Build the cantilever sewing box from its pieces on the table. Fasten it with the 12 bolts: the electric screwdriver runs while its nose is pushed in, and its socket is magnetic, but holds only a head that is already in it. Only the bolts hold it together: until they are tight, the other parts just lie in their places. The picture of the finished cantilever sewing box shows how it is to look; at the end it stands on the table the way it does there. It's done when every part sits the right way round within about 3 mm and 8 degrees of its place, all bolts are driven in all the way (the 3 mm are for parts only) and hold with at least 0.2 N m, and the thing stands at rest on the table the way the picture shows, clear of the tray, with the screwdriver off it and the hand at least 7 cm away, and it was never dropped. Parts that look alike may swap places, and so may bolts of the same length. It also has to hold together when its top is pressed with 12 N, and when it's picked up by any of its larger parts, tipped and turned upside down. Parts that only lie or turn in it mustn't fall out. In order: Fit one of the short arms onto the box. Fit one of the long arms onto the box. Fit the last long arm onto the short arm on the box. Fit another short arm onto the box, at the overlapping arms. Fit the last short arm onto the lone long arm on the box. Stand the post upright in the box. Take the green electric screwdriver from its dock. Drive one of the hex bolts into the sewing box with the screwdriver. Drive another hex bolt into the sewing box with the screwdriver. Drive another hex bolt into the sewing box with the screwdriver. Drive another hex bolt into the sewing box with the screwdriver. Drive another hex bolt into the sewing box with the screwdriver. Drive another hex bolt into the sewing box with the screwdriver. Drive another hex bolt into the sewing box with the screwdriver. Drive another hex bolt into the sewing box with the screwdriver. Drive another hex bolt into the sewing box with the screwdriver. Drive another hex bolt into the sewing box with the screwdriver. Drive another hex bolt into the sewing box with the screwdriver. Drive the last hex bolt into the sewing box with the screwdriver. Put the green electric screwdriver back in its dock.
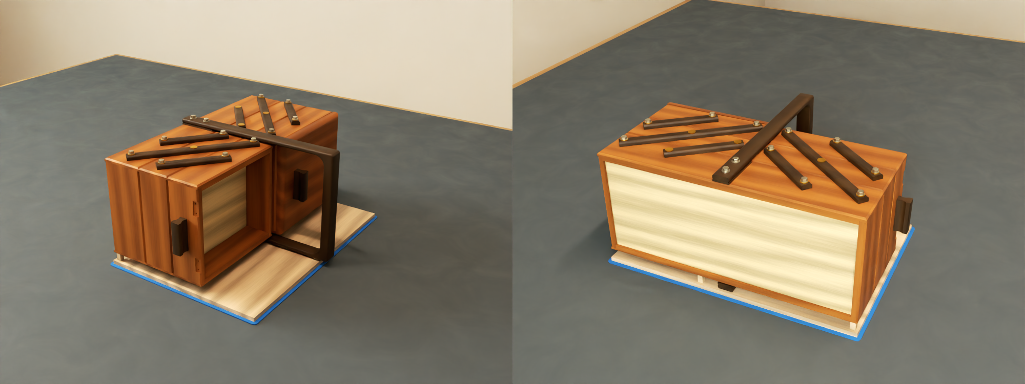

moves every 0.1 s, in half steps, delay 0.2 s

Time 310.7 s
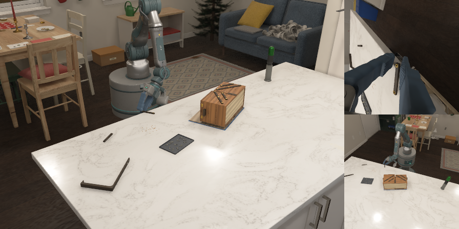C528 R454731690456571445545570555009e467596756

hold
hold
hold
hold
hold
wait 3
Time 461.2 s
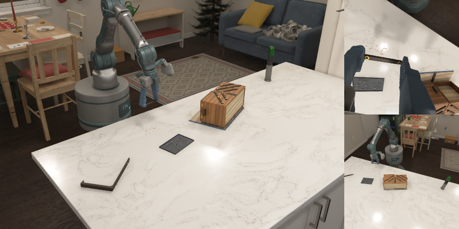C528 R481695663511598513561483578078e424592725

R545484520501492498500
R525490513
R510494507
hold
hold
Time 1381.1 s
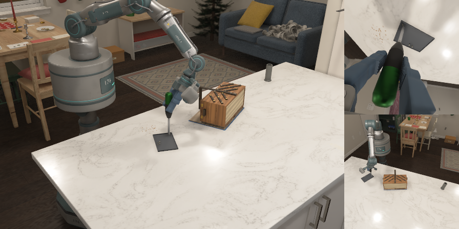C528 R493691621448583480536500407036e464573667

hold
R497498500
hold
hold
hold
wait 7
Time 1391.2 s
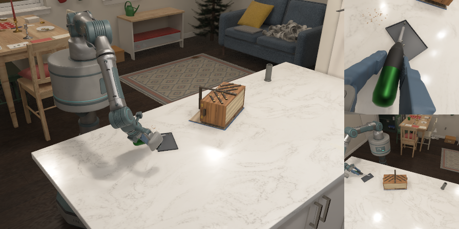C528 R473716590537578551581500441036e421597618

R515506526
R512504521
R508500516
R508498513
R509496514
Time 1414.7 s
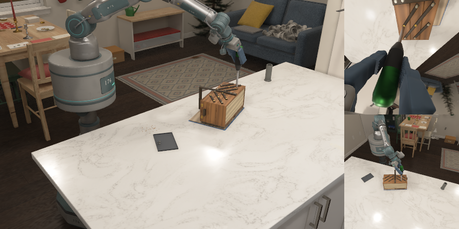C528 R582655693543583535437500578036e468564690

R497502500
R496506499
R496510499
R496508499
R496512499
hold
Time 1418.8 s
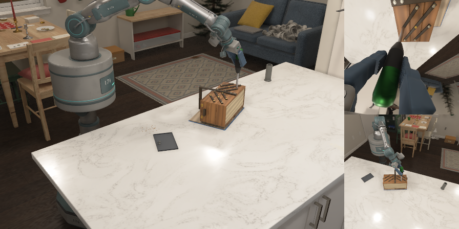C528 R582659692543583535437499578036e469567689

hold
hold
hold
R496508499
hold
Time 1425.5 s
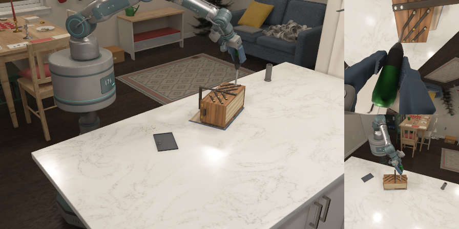C528 R579651690537588530437500578036e467561690

R405492430500506500500
R405498430499506502500
R406502429499506502500
R409502428499506502500
R412504428500506500500
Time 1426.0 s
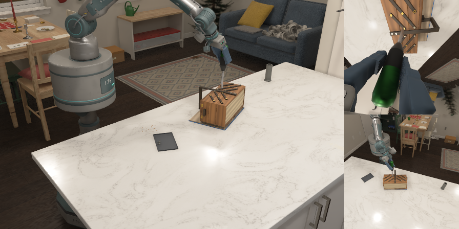C528 R557650673539587528441500581036e453545683

R412506428500508500500
R410510429499508502500
R408510430499508502500
R406512431499506502500
R409512431500506500500
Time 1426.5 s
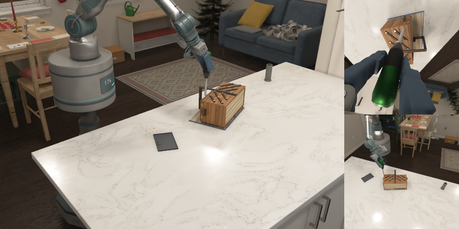C528 R535653655541587526447500585036e442538675

R411516432500506500500
R409518431499508502500
R406522431499508502500
R406526431499508502500
R409530431499506502500
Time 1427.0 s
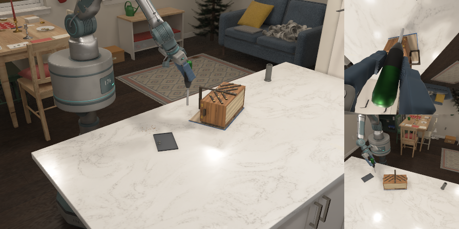C528 R512658637543587524452500588036e432535666

R412536433499506502500
R417544437500508500500
R421554442498508499500
R425562447497506500500
R439566458499504502500
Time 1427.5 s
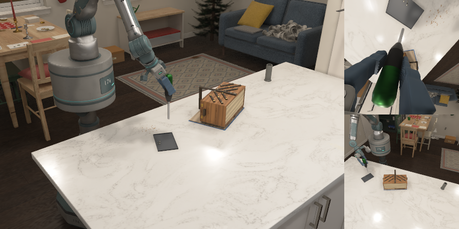C528 R490669620545587521457500590036e424538653

R457570471
R477564483499502502500
R489554495497502500500
R494528501
R496508502
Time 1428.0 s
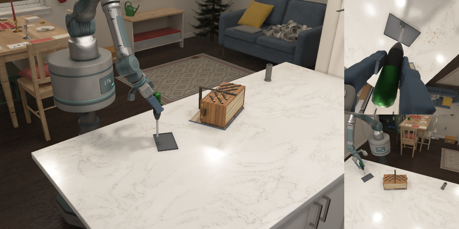C528 R481686612545587520459500591036e424549642

hold
hold
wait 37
R502496501
R507500498
R511506495
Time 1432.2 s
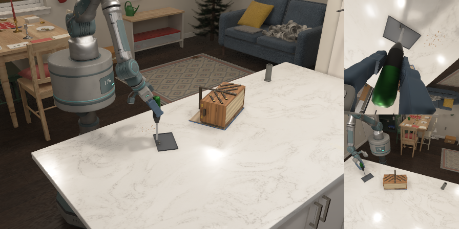C528 R481688612545587520460500591036e424550641

R513510492
R512510494
R506510499
R502506501
R498502503
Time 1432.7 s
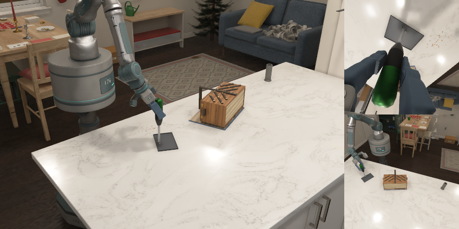C528 R484691610544587520459500591036e427554639

hold
hold
hold
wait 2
R497498500500496500500
R498498496500486500500
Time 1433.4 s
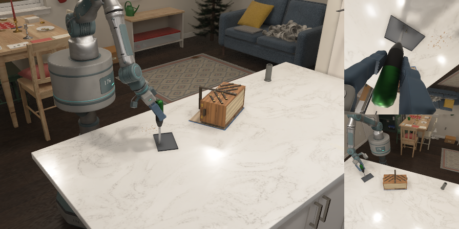C528 R484692610545587520460500591036e427554639

R498498493500476500500
R498498489498466499500
R498498486498458499500
R496498485498452499500
R495498484497452500500
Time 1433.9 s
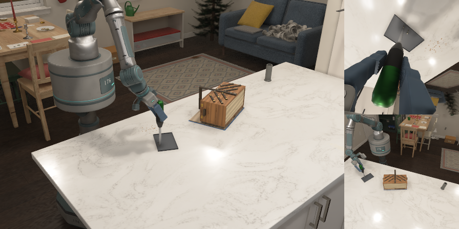C528 R484692608539587530439500580036e427559636

R493498482499454502500
R493498482500460500500
R492498484498466499500
R492500487498476499500
R491498486
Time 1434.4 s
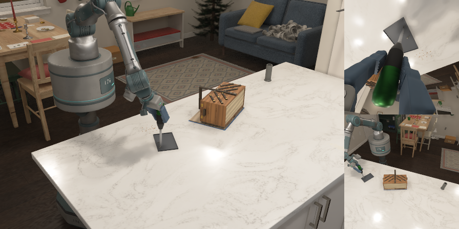C528 R482692603525587543414500551036e429567632

R492498487
hold
hold
hold
hold
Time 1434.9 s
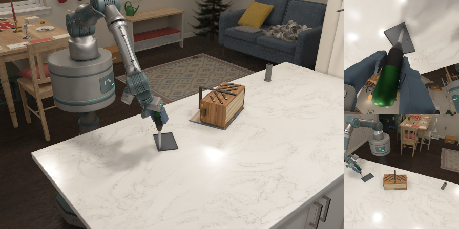C528 R481692600523587544412500547036e429570631

hold
hold
hold
hold
hold
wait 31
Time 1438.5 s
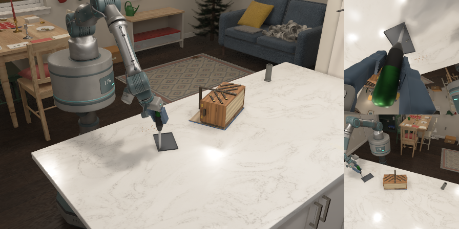C528 R481692600523587543412500547036e429569631

R502492504499498502500
R507480508495498506500
R517476515492496514500
R528480526486494522500
R540494537479492532500
R547502544470490538500
R547512552463490540500
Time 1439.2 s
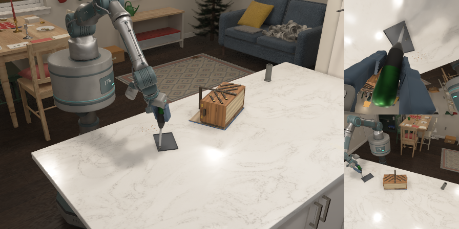C528 R485689604511592538411492544036e436566638

R543520559459490539500
R535528563454490536500
R528532563452490532500
R518532560451490526500
R509534559450488521500
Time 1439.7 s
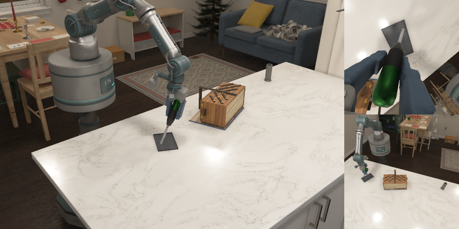C528 R496695617477597505413477543036e456567657

R500536557452486515500
R493538554454486508500
R488536546458484504500
R485534541461484499500
R480530535465484494500
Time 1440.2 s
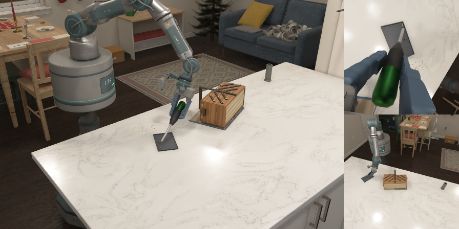C528 R497704630466586463411483543036e468572677

R476524529468484489500
R477524518478486489500
R482528504490490493500
R490524493
R495512494498500499500
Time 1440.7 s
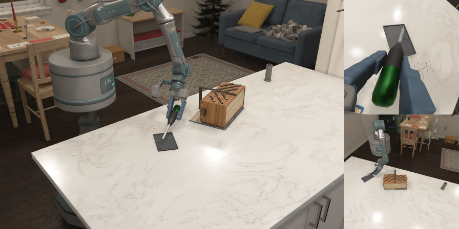C528 R493712637478575438405499532036e473576686

hold
hold
R497494500
hold
hold
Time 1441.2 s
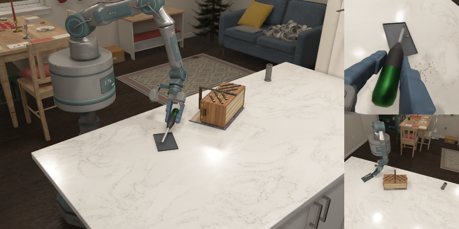C528 R492715636479575437405500532036e473578685

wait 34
R498498499
R494502488
R491508478
R489510475
R489508477
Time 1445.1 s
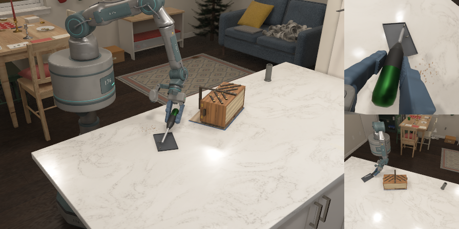C528 R491716634478575437405500532036e473579684

R491504481
R493500485
R495498486
R497496488
hold
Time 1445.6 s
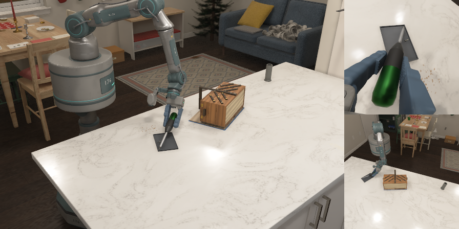C528 R490718629478574436405500532036e472581680

hold
R497498500
hold
hold
hold
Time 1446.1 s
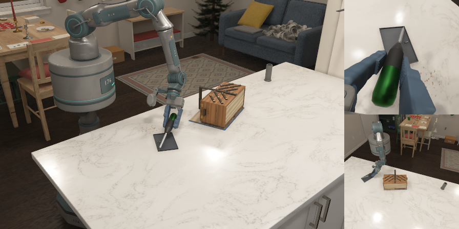C528 R490718628479574436405500532036e472581679

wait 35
R498498499
hold
R497500498
R498502496
R496502495
hold
hold
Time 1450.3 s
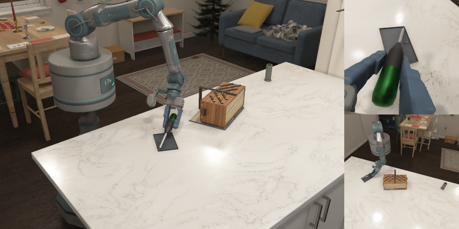C528 R490718628478574436405500532036e472581679

hold
R496500495
hold
hold
R496500495
hold
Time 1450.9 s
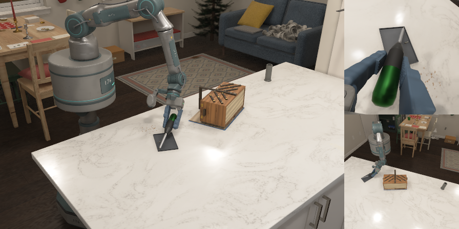C528 R489718627478574436405500532036e472582679

R495500496
hold
R496502495
hold
R496500495
R496500495
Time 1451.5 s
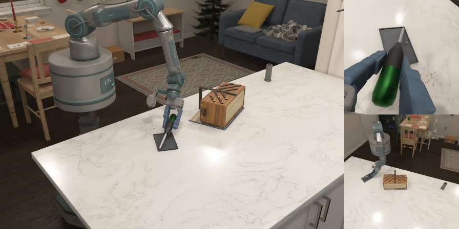C528 R489719627478573436405500532036e472582679

hold
hold
hold
hold
hold
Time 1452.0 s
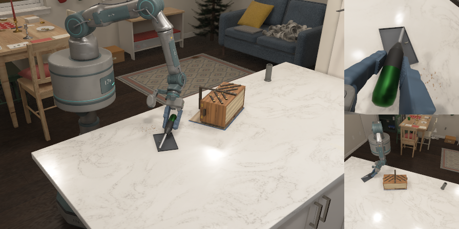C528 R489719627478573436405500532036e472582679

R495500496
hold
hold
hold
hold
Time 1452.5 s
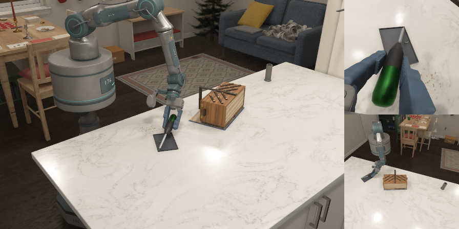C528 R489719627479574436405500532036e472582679

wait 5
R499494502
R502486511
R505478521
R509474532
R510476537
R512484538
R509490529
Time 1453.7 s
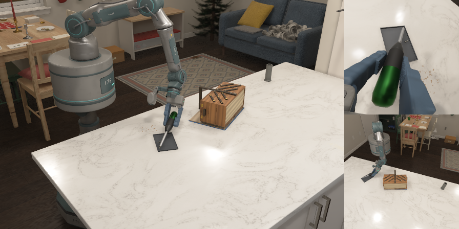C528 R491715631479575437405500532036e472578683

R502494514
R498496503
hold
hold
hold
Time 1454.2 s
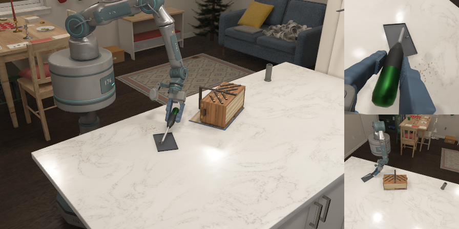C528 R492714636479575437405500532036e473577685

hold
hold
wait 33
R501482506500500497500
R506458512499500494500
R521436523498506486500
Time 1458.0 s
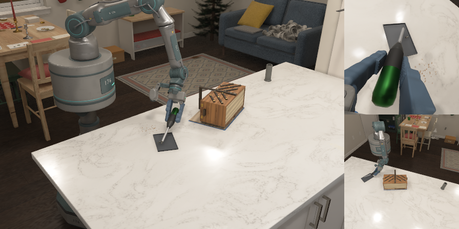C528 R492714636479575437405500532036e473576686

R539432531498514476500
R554436537498522466500
R563442536496528458500
R567442534498534452500
R568438532501538451500
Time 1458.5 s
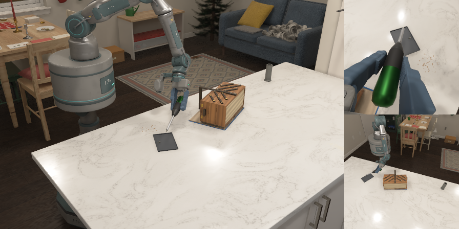C528 R503699643488577438413522544036e469564692

R568432532504538451500
R565432533504538451500
R564432532505540449500
R561430525507540450500
R557430520508540452500
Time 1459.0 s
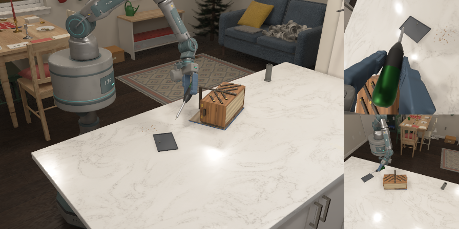C528 R520684652501581442450551570036e463554698

R551430518509540454500
R546430519510542455500
R541430518513542455500
R539430514515542456500
R536432512516542457500
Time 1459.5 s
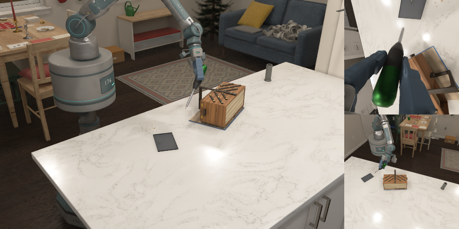C528 R533667657514583447501554584036e457545700

R533436512516544457500
R531440512518544459500
R529446511518544461500
R527448510520544463500
R526456512520542465500
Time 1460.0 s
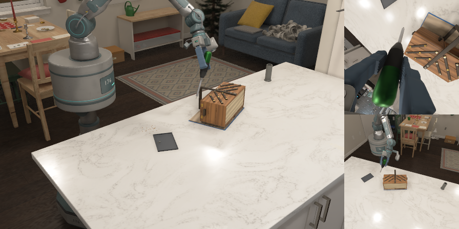C528 R543652660525584452550531581036e451539701

R523462517520538470500
R522478524516530475500
R530492534513520482500
R528510533508512489500
R517528520
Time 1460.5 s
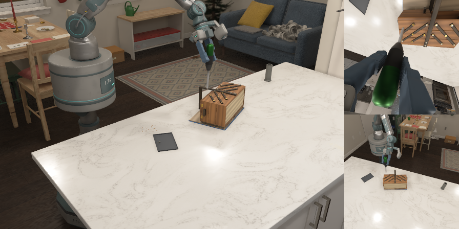C528 R550646665532585458577503564036e450537702

R502530507
hold
R496498499
hold
hold
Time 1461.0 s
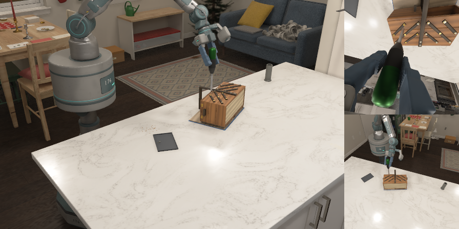C528 R552651668533585458578500562036e453540703

hold
hold
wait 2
R496496499502500501500
hold
hold
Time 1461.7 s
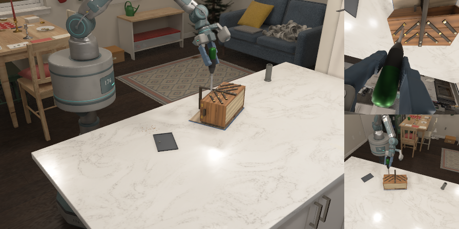C528 R552651668533585458578500562036e453540703

R497494500
hold
hold
hold
hold
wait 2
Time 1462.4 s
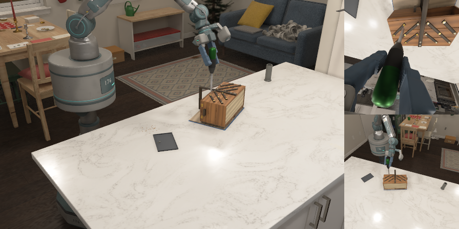C528 R552651668533585459578500562036e453540702

hold
hold
hold
hold
hold
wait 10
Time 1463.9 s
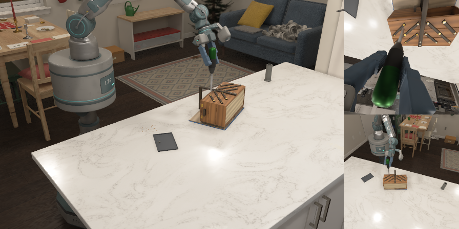C528 R552651668533585459578500562036e453540702

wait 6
R496496499
R494500501
R493506502
R495508504
R495508504
R494506501
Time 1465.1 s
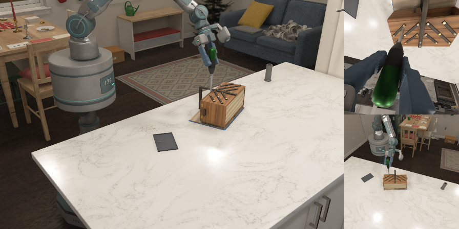C528 R552652668533585459578500562036e454541703

R496506499
R496504499
R497502500
hold
hold
